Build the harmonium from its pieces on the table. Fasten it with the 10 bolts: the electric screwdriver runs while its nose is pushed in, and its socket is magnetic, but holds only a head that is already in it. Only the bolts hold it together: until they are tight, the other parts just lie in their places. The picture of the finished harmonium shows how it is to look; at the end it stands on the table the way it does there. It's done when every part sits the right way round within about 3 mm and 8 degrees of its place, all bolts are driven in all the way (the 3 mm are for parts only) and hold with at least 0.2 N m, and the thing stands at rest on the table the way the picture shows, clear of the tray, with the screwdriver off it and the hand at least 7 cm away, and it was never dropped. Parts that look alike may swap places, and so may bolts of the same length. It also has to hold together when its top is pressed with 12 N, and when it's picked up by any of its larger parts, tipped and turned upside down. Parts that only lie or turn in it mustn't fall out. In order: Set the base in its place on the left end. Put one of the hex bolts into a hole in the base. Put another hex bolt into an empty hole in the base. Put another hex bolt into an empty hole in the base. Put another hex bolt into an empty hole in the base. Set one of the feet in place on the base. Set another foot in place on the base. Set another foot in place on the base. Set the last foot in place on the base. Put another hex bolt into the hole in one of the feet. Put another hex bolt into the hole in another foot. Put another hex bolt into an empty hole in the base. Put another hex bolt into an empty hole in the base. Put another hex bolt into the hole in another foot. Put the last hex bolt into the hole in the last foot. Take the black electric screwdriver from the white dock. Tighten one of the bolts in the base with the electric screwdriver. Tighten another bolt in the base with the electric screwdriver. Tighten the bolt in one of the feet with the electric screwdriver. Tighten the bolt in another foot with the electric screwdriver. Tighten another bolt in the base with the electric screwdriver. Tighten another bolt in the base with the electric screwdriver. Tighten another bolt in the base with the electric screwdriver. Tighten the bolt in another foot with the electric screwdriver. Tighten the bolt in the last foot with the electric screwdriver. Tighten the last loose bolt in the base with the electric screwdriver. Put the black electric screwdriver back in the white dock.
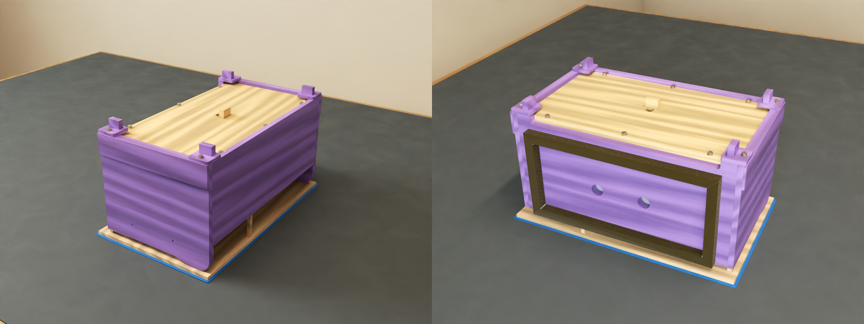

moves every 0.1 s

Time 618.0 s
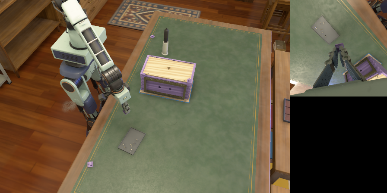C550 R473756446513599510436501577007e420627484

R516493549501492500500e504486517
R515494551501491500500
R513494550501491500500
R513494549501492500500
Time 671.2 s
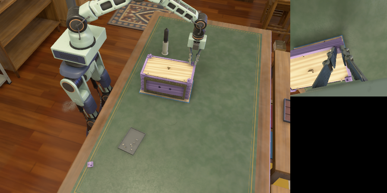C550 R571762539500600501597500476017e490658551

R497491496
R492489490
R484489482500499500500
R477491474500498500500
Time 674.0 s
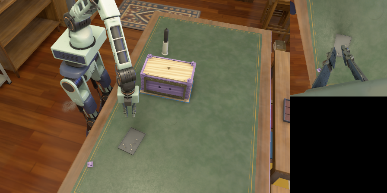C550 R477761439500600501600500502020e452631496

R468508463499497500500
R468509464500497500500
R467509466500497500500
R465509465499497501500
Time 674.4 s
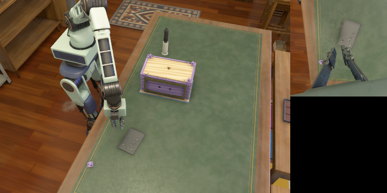C550 R462765422500600502600500507020e445637484

R465509466499497500500
R465510467499497500500
R466513467499498500500
R468517466499498500500
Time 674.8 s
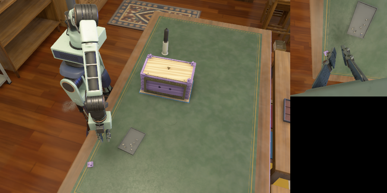C550 R447770408500600501599500511020e438645474

R470521467500497500500
R473524469500497500500
R476529473499497500500
R478535478
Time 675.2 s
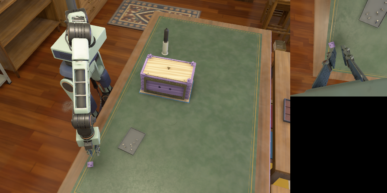C550 R435781394500600502599500515020e430660463

R482535485499498500500
R488530491
R494521497
R499513501
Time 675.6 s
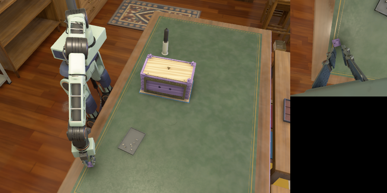C550 R429794390500600502599500517020e427672458

R500505501
hold
R500500500
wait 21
R500501501
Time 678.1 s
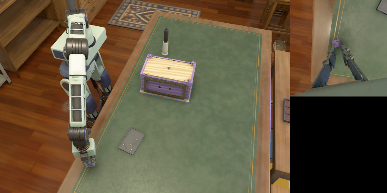C550 R429795390500600501599500517020e427672458

R499502503
R499504504
R499507505
R500509506
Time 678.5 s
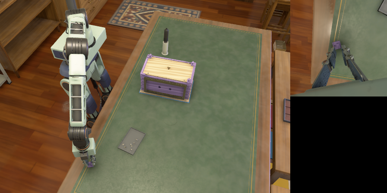C550 R428797391500600501599500517020e427672458

R500511505
R499510503
R499507501
R500504500
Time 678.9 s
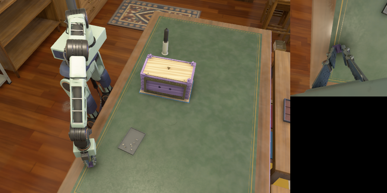C550 R428801393500600501599500517020e427674458

R500501500499500500500
R500500500
hold
R500500500500500500480
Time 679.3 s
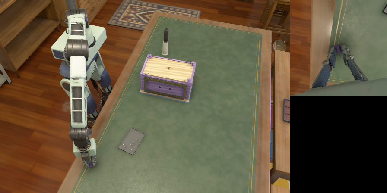C550 R428801393500600500599500517020e427674458

hold
hold
hold
hold
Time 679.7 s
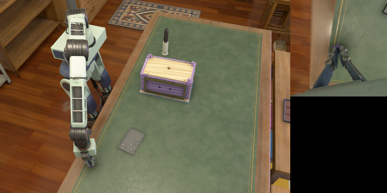C550 R428802393500600500599500517007e427673458

hold
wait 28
R500498500
R500495501
R501487502
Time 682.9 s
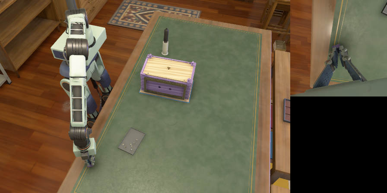C550 R428800393500600500599500517007e427672458

R503479503
R505469507501502500500
R506463512501503500500
R508459517500503500500
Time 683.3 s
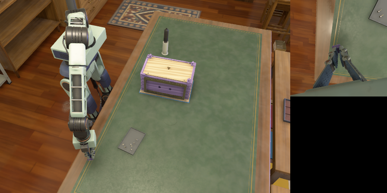C550 R430786397500600500599500514007e428661462

R509460522501503500500
R514462528501504500500
R518467533501504500500
R521472536501504500500
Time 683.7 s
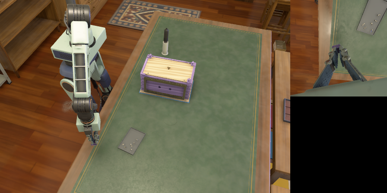C550 R437770410501600499600499508007e432643473

R521477537501504500500
R521481538501504501500
R522484539501504501500
R523485541501503500500
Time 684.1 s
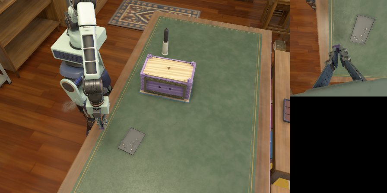C550 R447761427500600499600500502007e437630486

R524486543501503500500
R524486544501504500500
R525487546501504500500
R524488545501504500500
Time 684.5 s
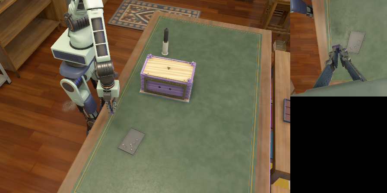C550 R456756444500600499600500497007e440621501

R523490545501504500500
R522492545501504500500
R521493543501503500500
R522493545501503500500
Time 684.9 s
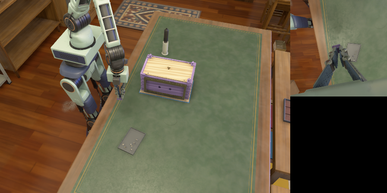C550 R467752466500600499600500491007e441615515

R524494545501504500500
R525496546501504500500
R525499546501504500500
R524501544501504499500
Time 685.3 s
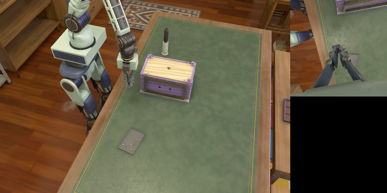C550 R478750487500600500599500485007e442612526

R524501543501504499500
R525500544501503500500
R526499546501503500500
R525501544500504500500
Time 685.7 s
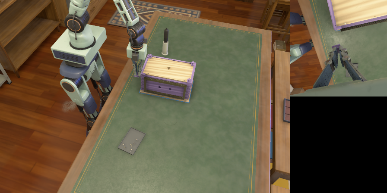C550 R488750504500600500598500480007e444611535

R523504541500504499500
R518509534501503499500
R512512524
R506514513
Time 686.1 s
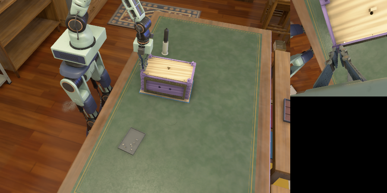C550 R496755520501600500597499476007e449613541

R503514505
R501511501500501500500
R500506500
R500503500
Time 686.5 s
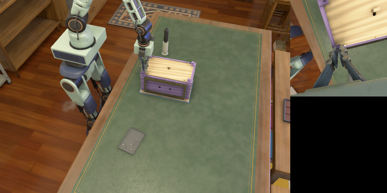C550 R497759520500600500597500475007e453615541

hold
hold
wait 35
R500501500
R500503500
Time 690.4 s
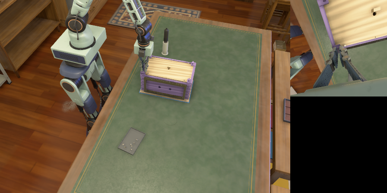C550 R497759520501600500597499475007e453616541

R500504501
R500504501
R500504501
R501503501
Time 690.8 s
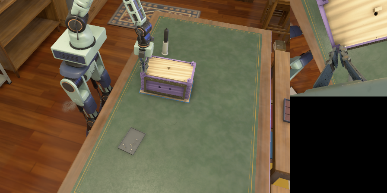C550 R497761521501600500597500475007e454616541

R501502500
R500502500
hold
R500502500
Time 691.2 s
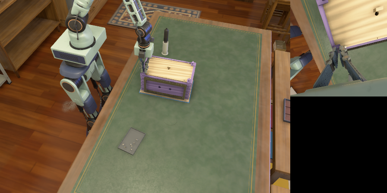C550 R497762521500600500597500475007e455617540

hold
hold
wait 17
R500501500500500500515
R500501500500500500510
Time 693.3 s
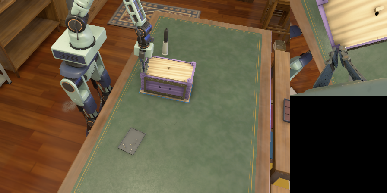C550 R497762521501600500597499475007e455617540

hold
hold
hold
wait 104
R500499500
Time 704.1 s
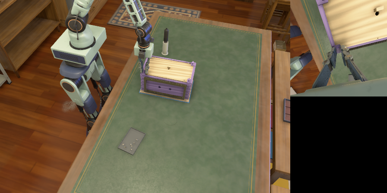C550 R497762521501600500597500475017e455617540

R500497500
R500494498500501500500
R498490492500505500500
R497489484501510500500
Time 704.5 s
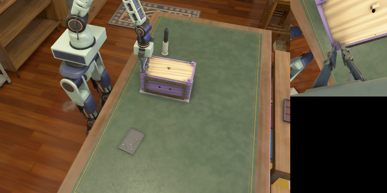C550 R496759518501600500595499470017e453616540

R494490473501517500500
R493492463500523500500
R491497456500528500500
R490501452500530501483
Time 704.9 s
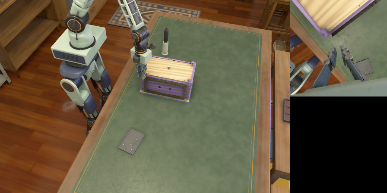C550 R493756501501600501578500437017e452615536

R490502449500530501500
R490503449499530500500
R489504449499531500500
R488506450499531500500
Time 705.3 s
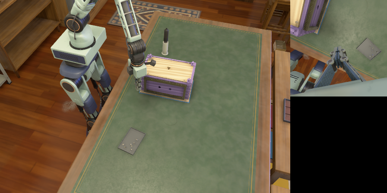C550 R488758478500600501541500409000e457620527

R488507450499531500500
R488508452499531500500
R490509454499531500500
R491512455500530500500
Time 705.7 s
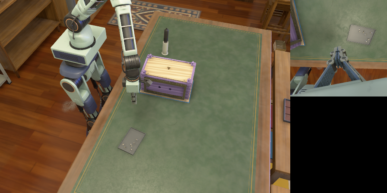C550 R483761456500600500494500400000e464628517

R491516454500530500500
R490520454499531500500
R491524458499531500500
R492529461499530499500
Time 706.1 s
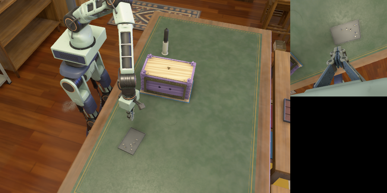C550 R479771436500600501449501414000e470642504

R494536465499531499500
R495540472498530500500
R497542480498527500500
R498541486499523500500
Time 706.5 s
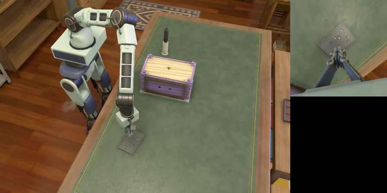C550 R476787426500600500420500440000e474660493

R499534492499516500500
R500526496499510499500
R501516499499505499500
R501509500
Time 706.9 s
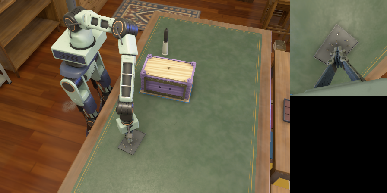C550 R476799423500600500410500456000e475670489

hold
R500501500
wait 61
R500501500
R500504501
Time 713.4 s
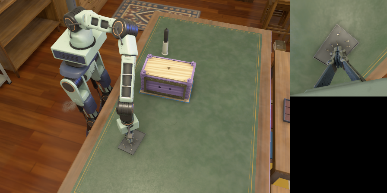C550 R476800423500600499410500455000e475670489

R500507501
R499508500
R499507499
R500504498
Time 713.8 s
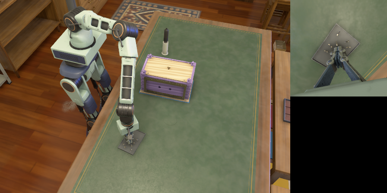C550 R475802423500600499410500455000e475672488

R502501497
R503500496
R503500495
R502500494
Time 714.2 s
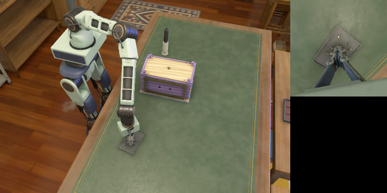C550 R477803422500600500411500455000e475674487

R502500493
R502499494
R503499495
R504500495
